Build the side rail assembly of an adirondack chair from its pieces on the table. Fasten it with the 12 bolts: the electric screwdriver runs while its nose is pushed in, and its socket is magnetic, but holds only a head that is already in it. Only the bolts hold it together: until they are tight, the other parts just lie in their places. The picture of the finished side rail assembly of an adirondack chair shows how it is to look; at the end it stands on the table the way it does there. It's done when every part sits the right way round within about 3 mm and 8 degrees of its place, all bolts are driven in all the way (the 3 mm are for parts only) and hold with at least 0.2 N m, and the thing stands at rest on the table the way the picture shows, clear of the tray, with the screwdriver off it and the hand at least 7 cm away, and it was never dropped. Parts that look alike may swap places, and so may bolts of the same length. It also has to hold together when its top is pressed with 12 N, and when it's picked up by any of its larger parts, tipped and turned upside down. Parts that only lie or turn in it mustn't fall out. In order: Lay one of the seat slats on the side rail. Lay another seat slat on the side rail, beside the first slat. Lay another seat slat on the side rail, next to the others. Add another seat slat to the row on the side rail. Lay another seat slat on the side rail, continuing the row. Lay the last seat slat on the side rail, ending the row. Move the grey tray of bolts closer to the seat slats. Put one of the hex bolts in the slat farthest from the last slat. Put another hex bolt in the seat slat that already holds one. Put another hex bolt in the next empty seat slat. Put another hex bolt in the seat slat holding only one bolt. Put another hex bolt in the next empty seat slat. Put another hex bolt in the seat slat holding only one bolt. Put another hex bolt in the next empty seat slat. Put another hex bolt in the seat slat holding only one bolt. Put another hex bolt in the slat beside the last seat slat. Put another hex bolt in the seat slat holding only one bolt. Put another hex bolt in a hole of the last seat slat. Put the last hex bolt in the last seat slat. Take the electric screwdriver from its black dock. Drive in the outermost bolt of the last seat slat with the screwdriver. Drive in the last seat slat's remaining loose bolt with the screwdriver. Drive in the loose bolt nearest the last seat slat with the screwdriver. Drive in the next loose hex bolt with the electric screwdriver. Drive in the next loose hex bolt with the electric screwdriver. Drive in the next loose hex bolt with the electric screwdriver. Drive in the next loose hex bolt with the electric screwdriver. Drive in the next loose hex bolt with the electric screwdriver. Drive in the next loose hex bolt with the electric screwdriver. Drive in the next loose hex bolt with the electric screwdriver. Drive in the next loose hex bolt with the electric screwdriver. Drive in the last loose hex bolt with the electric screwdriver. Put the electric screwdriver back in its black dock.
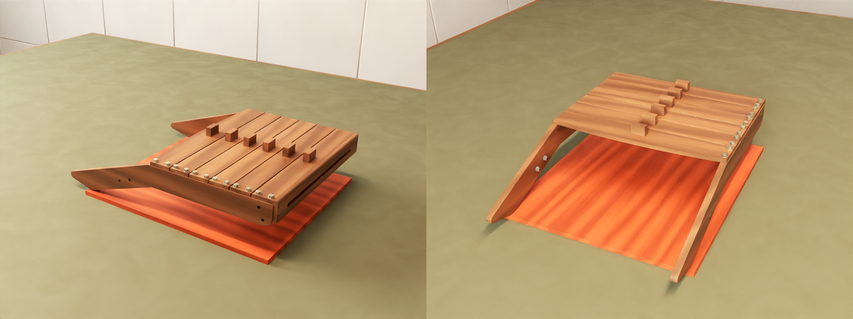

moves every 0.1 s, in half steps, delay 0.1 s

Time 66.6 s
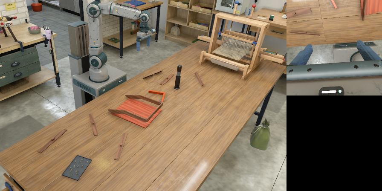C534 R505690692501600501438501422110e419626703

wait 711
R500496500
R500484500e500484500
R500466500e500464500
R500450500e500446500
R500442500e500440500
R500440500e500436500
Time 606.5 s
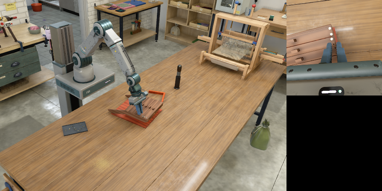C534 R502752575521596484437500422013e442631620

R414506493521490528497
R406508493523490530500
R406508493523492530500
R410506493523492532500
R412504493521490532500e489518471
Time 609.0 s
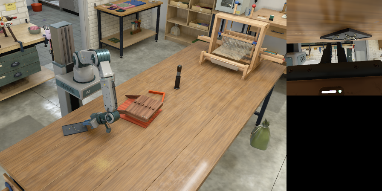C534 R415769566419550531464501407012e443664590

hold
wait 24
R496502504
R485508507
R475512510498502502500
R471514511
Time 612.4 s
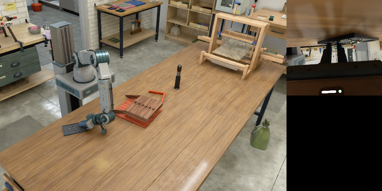C534 R407773569419550531464499407012e442665589

R498502500
R500502500500500500488
hold
hold
hold
hold
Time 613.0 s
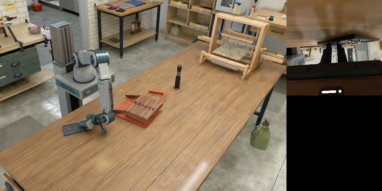C534 R407773569419550531464499407006e442665589

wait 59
R504494500499502494500
R512484501495502487500
R530476503492502481500
R550478507490502475500
R569480509489504471500
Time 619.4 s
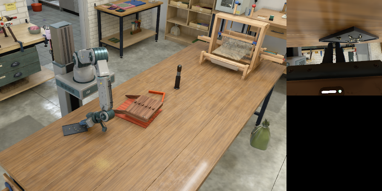C534 R411770570425558530463499407006e439657592

R584480508487504467500
R592480507485504464500
R596482508485504464500
R596482508485506464500
R596482508485506464500
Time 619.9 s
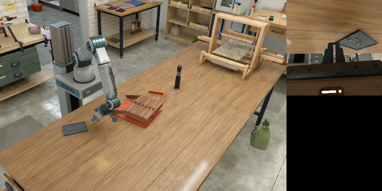C534 R432765572446581524460500409006e436644600

R596480506483504464500
R596480506483504464500
R596480506483504464500
R594480505483504466500e484472522
R596478506483504466500
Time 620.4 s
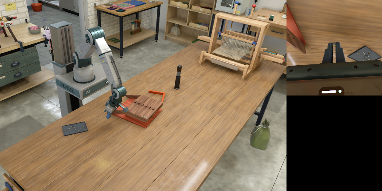C534 R454760573471595514456500410006e434637606

R596476506483504464500
R596476506483504464500
R596476504483506464500
R596476504483504466500
R592476505483504468500
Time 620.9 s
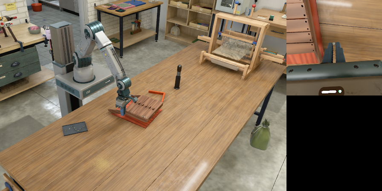C534 R478755575501600500453500412006e432631612

R582480504483504470500
R574486503485504472500
R560494502488502477500
R550502503490502483500
R532514501493502489500
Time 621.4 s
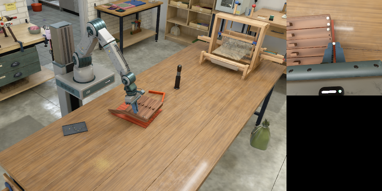C534 R499750576526595486450501413006e436629617

R516520502
R502518500
hold
hold
hold
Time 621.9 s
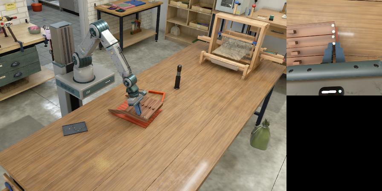C534 R502754576529594484449501414006e438631616

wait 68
R500502500
R500504498
R500506498
R500506500
R500506500
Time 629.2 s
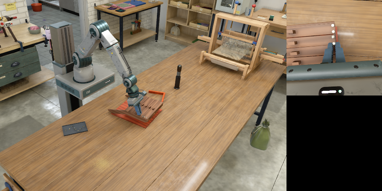C534 R502754576529594484449501414006e439632616

R500506500
hold
hold
hold
hold
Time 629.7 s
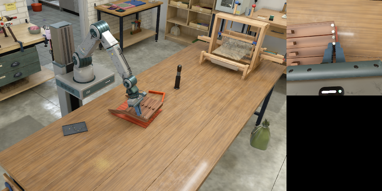C534 R502755576529594484449501414006e439632616

hold
hold
hold
hold
hold
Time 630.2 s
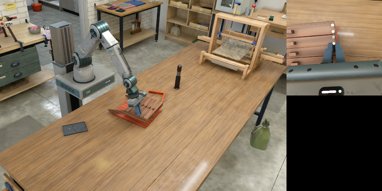C534 R502755576529594484449500414006e439632616

hold
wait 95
R500502500
R500502500500500500514
R500502500500500500505
hold
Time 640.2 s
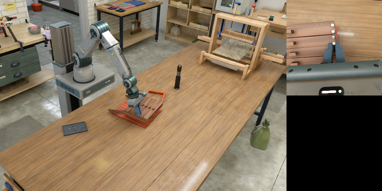C534 R502756576529594484449500414020e439632616

hold
hold
R500494500
R498488502
R494482503502506502500
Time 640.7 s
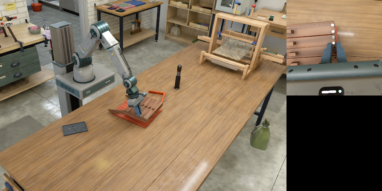C534 R502755576529594484449500414011e439632616

R488484503503512506504
R478488500507518511500
R464494498511524515500
R448500493514530518497
R441504490514532518500
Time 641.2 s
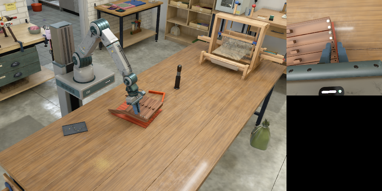C534 R496752576519597486438501422015e439630619

R435508487517532516500
R433510489519532516507
R433510489519534516500
R435510491519534514500
R435510491521532514500
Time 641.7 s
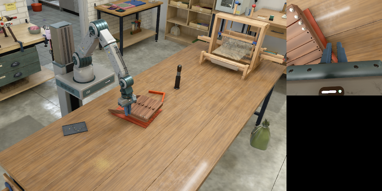C534 R480754573503600497418501443012e437631616

R435508489521532512500
R437508490521532510500
R437508492521534508500
R437508492523534508500
R439510492523532506500
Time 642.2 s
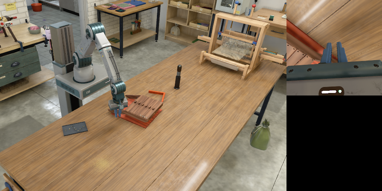C534 R465756571496599514406501466012e433633610

R439510492523532506500
R440508492524534504500
R440506492524534502500
R440506494524532500500
R442506492524532498500
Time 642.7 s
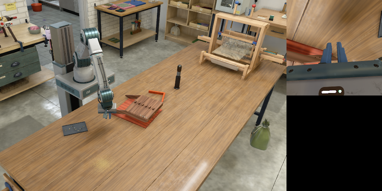C534 R450758569499594535400501495012e426638601

R443506490524532498500
R443506488524534496500
R443508490522534496500
R443506490523534494500
R445506490523532492500
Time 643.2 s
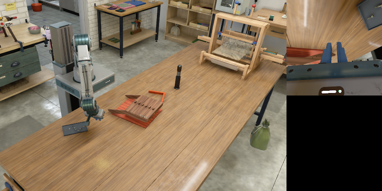C534 R434760566515583553404501527012e413645590

R445506488523532492500
R445506488521532490500
R445504486521534488500
R445504486519534488500
R447506487519532488500
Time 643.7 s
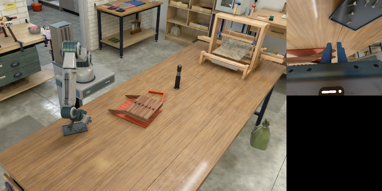C534 R421761564536571560414501550012e401652584

R449506487520532486500
R451506487518530486500
R453506487514528485500
R465510492511524487500
R472518495509520489500
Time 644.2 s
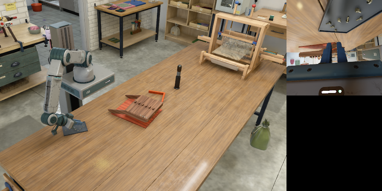C534 R409763560559556557430500572012e385661580

R488526501507512495500
R500530504502506498500
R506520505
hold
hold
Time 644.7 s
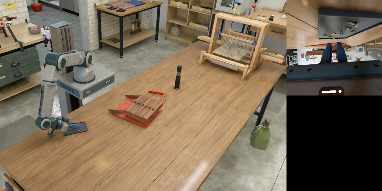C534 R406769560568551554438500578012e379667578

hold
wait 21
R504502502
R511506509502502498500
R520512516
R524514519
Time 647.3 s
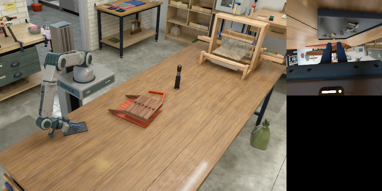C534 R406769561568550553438500579012e380667578

R526514519
R522514518
R517512514
R507508507
R502506500
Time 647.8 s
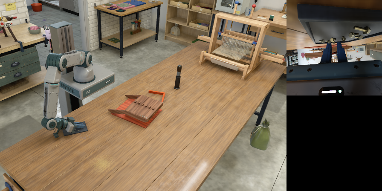C534 R412773565568550553438500579012e382668578

hold
hold
R500502500500500500488
hold
hold
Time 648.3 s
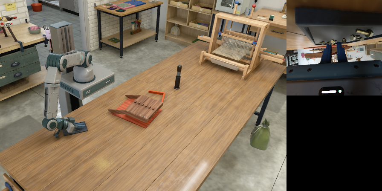C534 R412773566568549554438500579006e382668577

hold
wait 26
R500498500498498502500
R502488502495492506500
R512478505491486511500
R527474509486482515500
